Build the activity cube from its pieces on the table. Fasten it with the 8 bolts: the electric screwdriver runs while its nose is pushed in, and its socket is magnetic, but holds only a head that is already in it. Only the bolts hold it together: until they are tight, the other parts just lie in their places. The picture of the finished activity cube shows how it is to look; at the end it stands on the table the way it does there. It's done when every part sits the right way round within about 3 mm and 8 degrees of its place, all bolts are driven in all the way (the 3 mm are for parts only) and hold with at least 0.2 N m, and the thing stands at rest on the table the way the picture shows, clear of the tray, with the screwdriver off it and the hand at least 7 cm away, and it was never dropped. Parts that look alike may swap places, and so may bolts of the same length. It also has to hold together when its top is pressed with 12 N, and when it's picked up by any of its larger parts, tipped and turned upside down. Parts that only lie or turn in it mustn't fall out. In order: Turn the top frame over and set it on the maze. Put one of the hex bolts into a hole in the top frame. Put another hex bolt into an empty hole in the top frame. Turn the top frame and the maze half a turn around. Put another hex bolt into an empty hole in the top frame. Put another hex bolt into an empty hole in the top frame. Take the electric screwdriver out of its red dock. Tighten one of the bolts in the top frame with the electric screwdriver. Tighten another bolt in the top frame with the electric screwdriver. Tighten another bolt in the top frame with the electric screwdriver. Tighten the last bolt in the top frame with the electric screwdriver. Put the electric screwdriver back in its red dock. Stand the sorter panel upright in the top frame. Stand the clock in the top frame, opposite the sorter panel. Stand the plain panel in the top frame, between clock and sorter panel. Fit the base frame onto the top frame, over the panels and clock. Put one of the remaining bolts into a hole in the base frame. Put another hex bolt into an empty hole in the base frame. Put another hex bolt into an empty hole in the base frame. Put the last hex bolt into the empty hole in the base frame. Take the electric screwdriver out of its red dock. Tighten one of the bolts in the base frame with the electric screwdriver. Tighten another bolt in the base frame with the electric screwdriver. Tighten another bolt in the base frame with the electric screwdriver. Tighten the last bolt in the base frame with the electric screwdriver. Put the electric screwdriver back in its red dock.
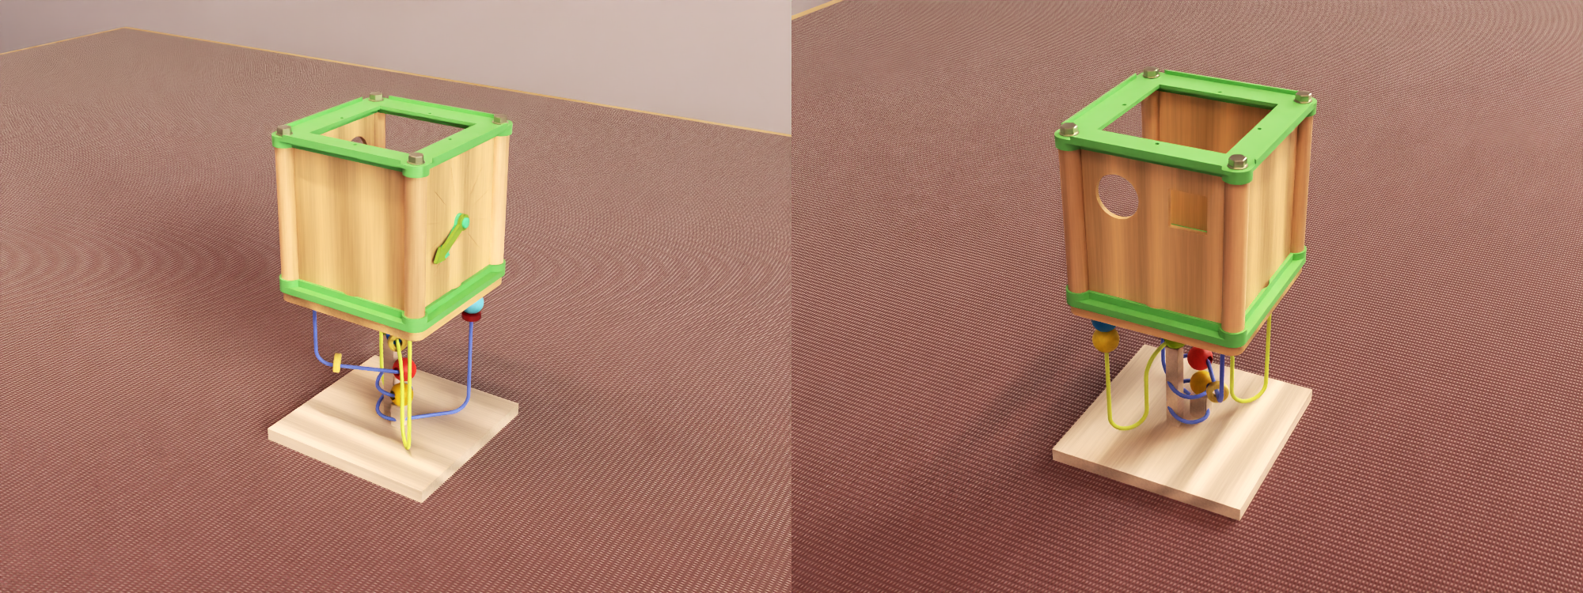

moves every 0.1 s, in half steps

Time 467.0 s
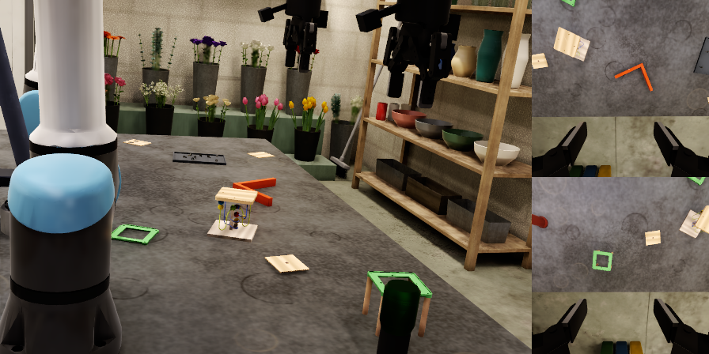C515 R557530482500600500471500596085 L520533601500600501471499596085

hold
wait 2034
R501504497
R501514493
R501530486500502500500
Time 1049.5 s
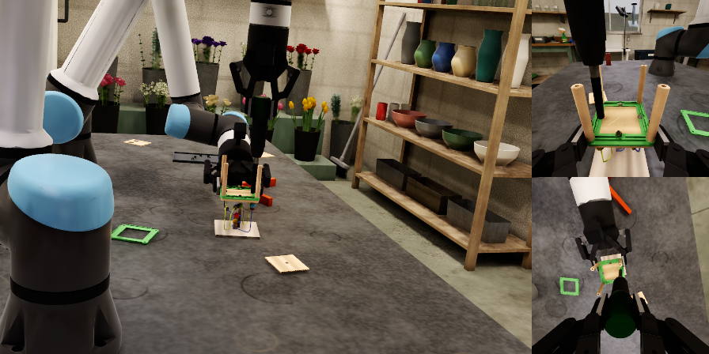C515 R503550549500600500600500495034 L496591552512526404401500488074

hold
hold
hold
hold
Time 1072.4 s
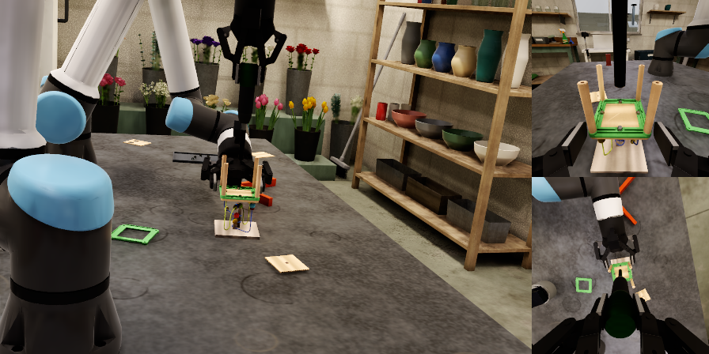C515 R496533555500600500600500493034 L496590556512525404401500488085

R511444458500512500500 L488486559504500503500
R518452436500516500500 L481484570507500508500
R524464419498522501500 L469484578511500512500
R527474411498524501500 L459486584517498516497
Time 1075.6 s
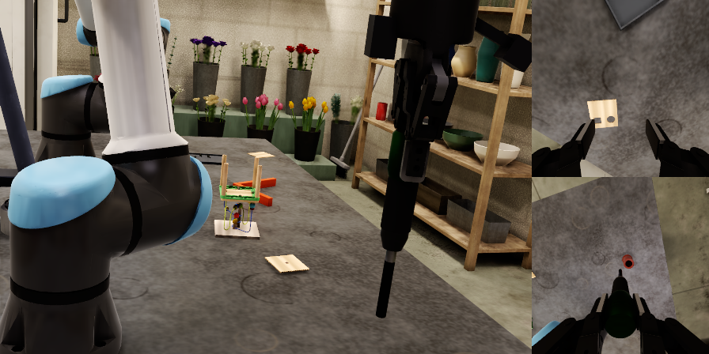C515 R540534393500600502500502400034 L414594712488599498460493409068

R512540459497512499500 L476538545515492503500
R506538478 L488538525511496503500
R503530494 L495532512506498503496
R502522499 L500522504
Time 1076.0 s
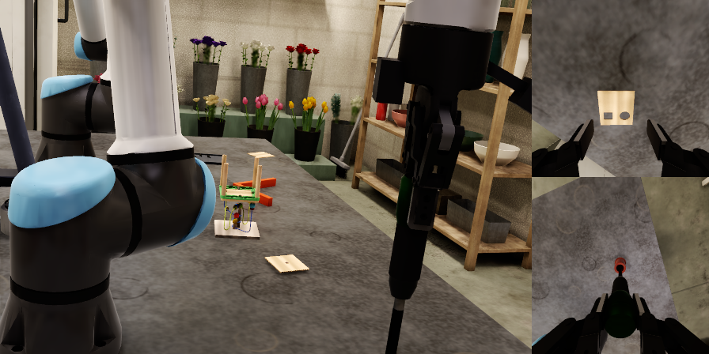C515 R541542387500600501494501400034 L411601718486599503464498407071

L501510502
R500502500 L500504500502500499500
hold
hold
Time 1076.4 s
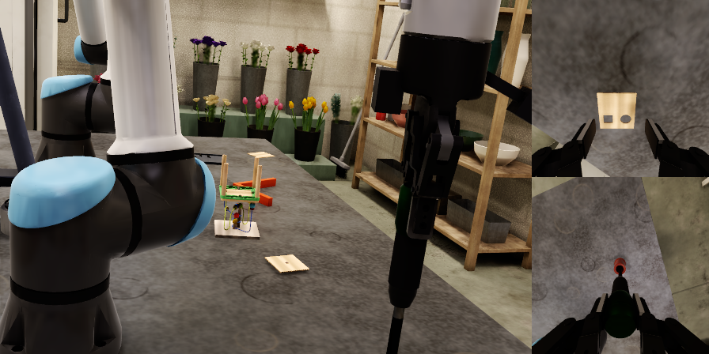C515 R541544387501600500495500400034 L411603718486599505464499407067

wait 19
R501500502
R501502502
R499508503
R499520503
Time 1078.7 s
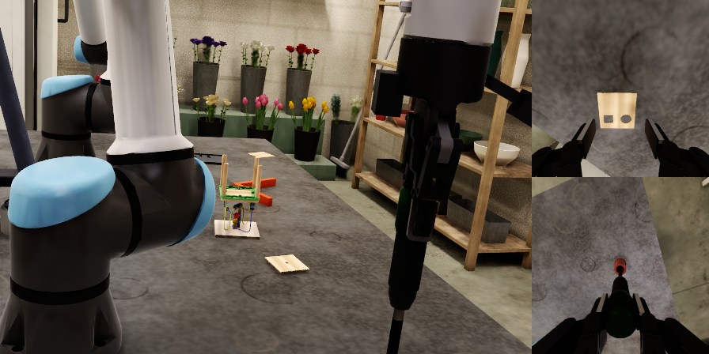C515 R541545388501600500495501400034 L411603718486599505464499407067

R500530504
R500540504
R500546504
R497550504
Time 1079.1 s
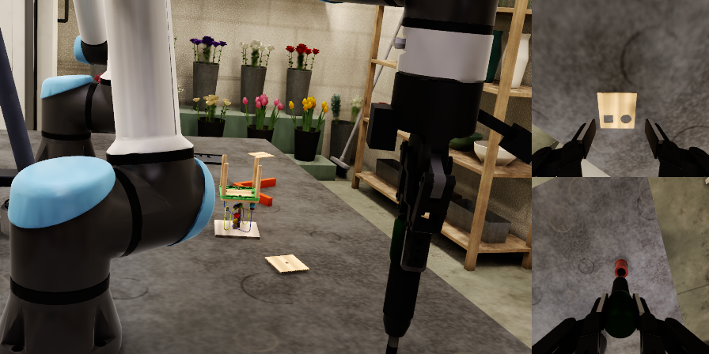C515 R542554389500600501495501400034 L411603718486599505464499407067

R499548503
R500542500
R502538499
R502530499
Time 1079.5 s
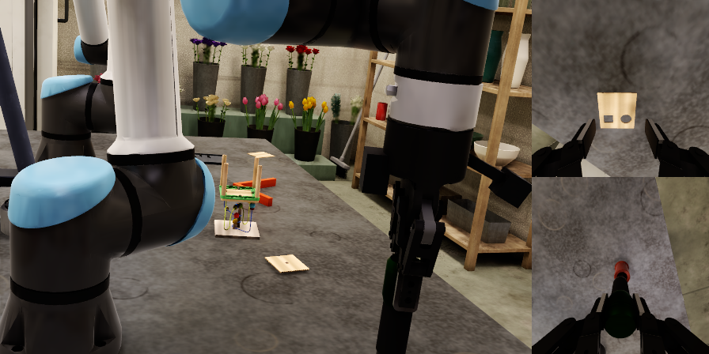C515 R542563389501600500495501400034 L411603718486599505464499407067

R500526500
R500516500
R500514500
R500516500
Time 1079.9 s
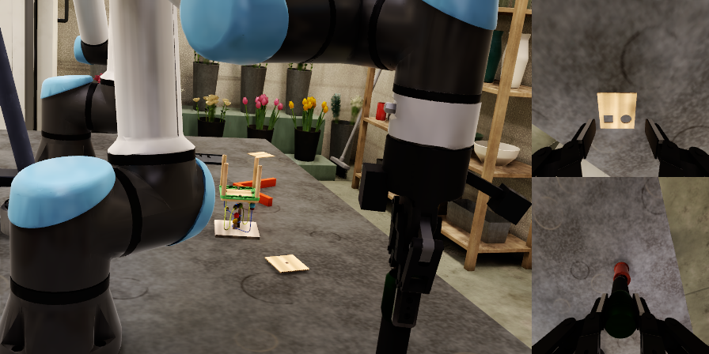C515 R542566389500600501495501400034 L411603718486599505464499407067

hold
R498518501
hold
R500518500498502501500
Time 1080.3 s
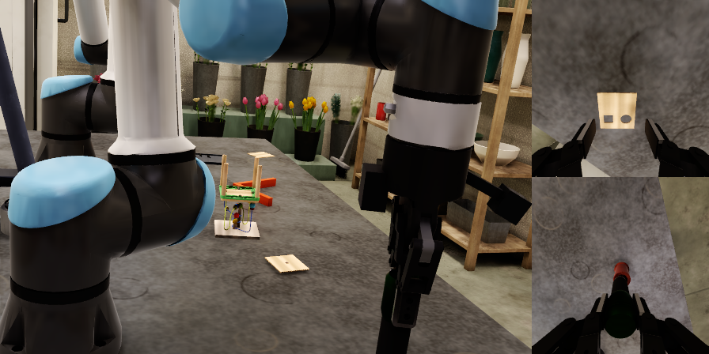C515 R542566389500600501495501400034 L411603718486599505464499407067

hold
hold
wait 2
R498516501
R498512501
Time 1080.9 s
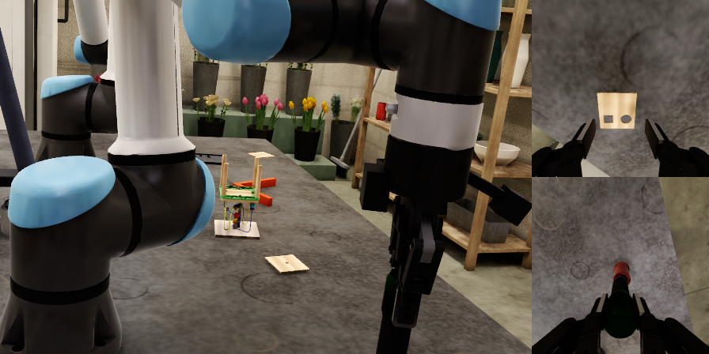C515 R542566389500600501494501400034 L411603718486599505464499407067

R498508501
R498506501
hold
R498504501
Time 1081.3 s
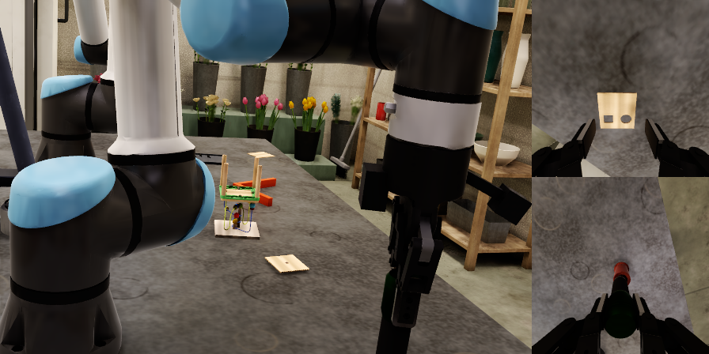C515 R542566389500600500494501400034 L411603718486599505464499407067

hold
R501504497
R499504498
hold
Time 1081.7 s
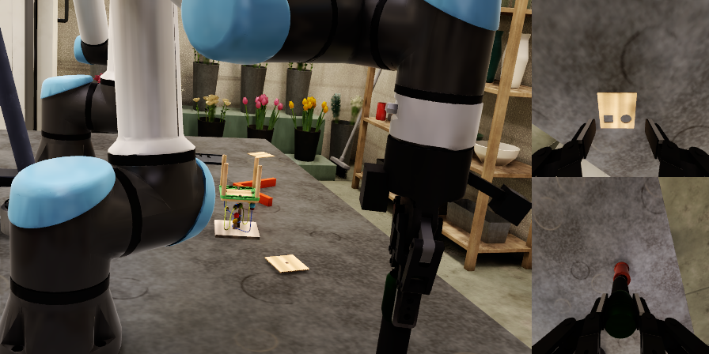C515 R542566389500600501494501400034 L411603718486599505464499407067

hold
R499504503
R501504502
R502504499
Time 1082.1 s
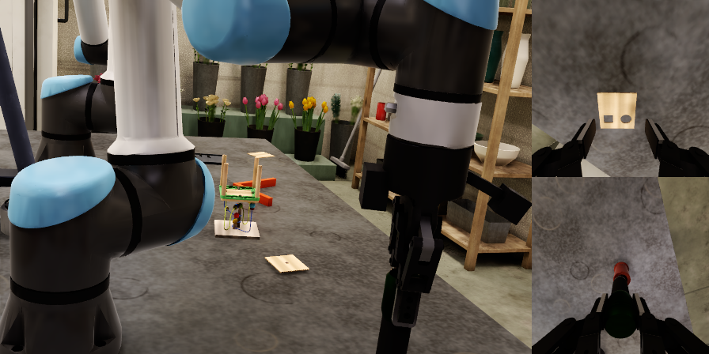C515 R542566389500600500494500400034 L411603718486599505464499407067

R504504498
hold
R501504497
R500504496
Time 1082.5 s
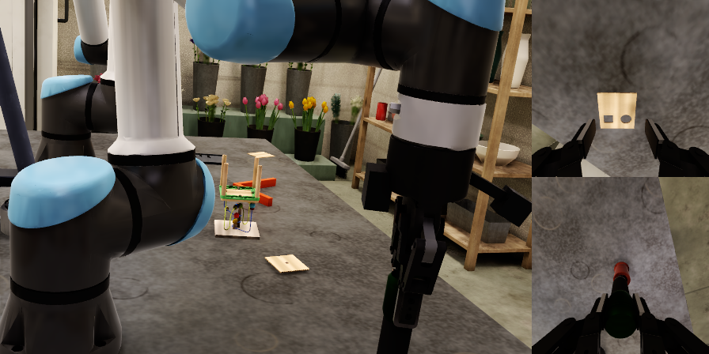C515 R542566388499600501494501400034 L411603718486599505464499407067

hold
R497504499
hold
R500500500499502498500
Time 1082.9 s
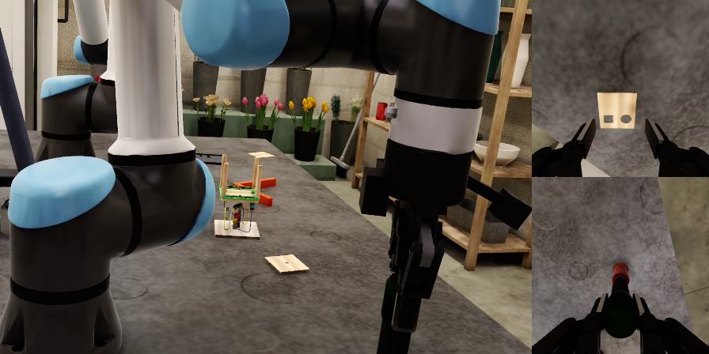C515 R542567388500600500494500400034 L411603718486599505464499407067

R500502500496502497500
R500504500494500497500
R500504500494500497500
R502504499494500497500
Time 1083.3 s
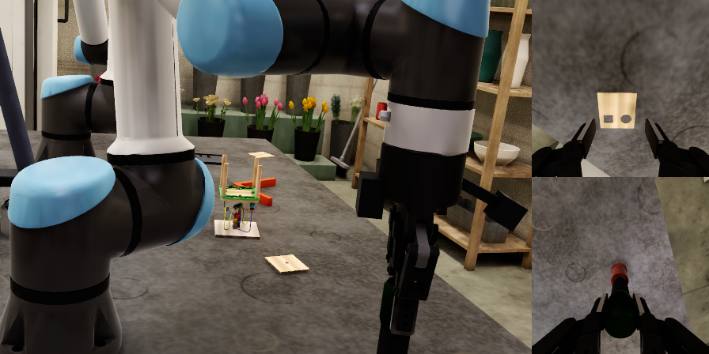C515 R542568388501600497493497400034 L411603718486599505464499407067

R502504499494500497500
R501504497
R501504497494502497500
R501504497495502498500
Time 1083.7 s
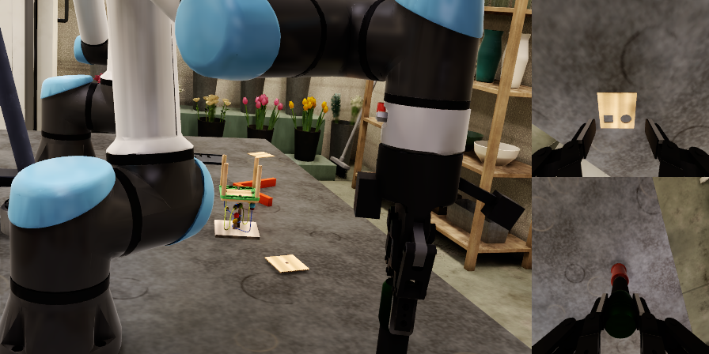C515 R541569389502600495492495400034 L411603718486599505464499407067

R500502500
hold
hold
R500498500500500500500
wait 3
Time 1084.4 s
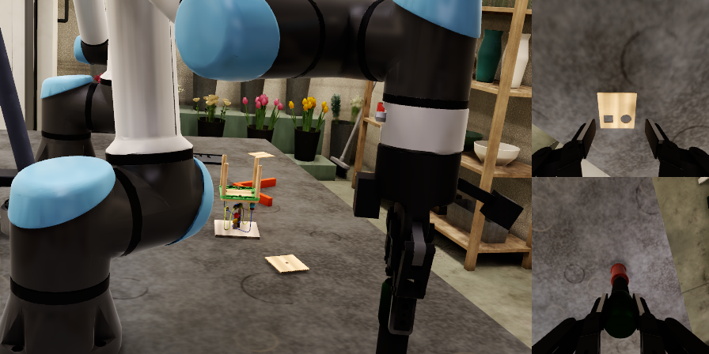C515 R541569389502600494492494400034 L411603718486599505464499407067

hold
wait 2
R500500500500500500524
hold
hold
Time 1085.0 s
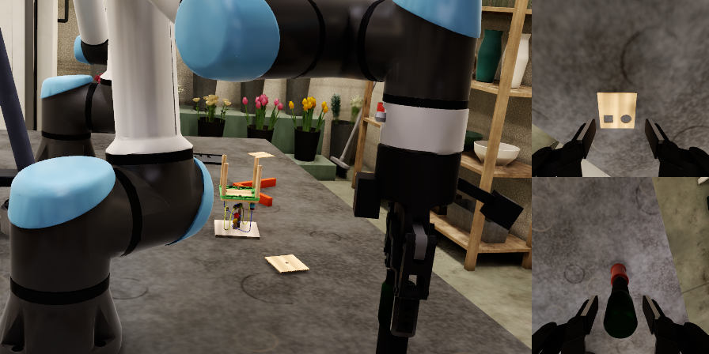C515 R541569389502600494492494400058 L411603718486599505464499407067

hold
hold
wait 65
L500500500500500500503
L500502500501500502503
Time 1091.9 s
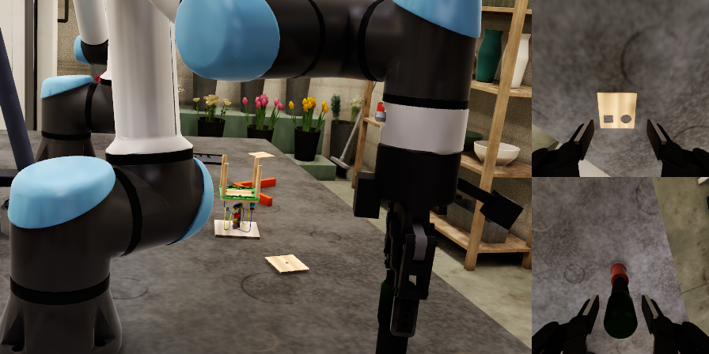C515 R541569389502600494492494400058 L411603718486599505464499407071

L501502502503500505490
L500506504503500510500
L501508506505502513500
L501510506505502513500
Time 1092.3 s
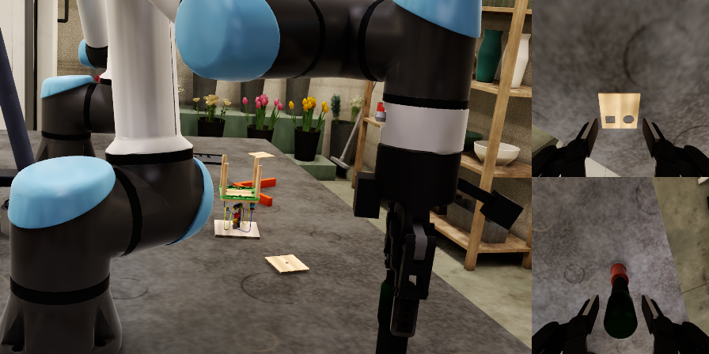C515 R541569389502600494492494400058 L411604719480598507464499407061

L502510504505500509500
L499510503503500505500
L498510501501500502503
L500508500
